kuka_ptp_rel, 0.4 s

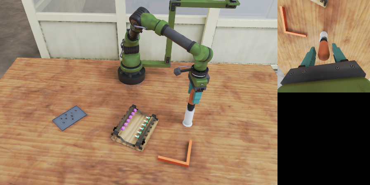R joints -14 34 41 78 -50 90 -71, 364 310 190, 0 0 -100, -99 -17 0, 56. Camera 1109 109 884, -74 -4 -68, -6 100 0

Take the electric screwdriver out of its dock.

PTP_REL {A1 0.37, A2 0.60, A3 -0.13, A4 1.92, A5 0.57, A6 -2.91, A7 1.55}
